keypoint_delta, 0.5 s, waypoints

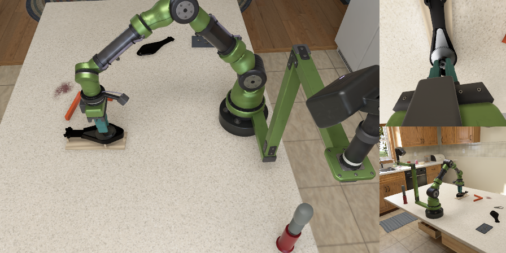R -277 812 680, 0 100 0, -6 0 100, 17. Camera 891, 0 77 64, 100 0 0

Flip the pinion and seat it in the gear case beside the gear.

R500483501499500516502501483
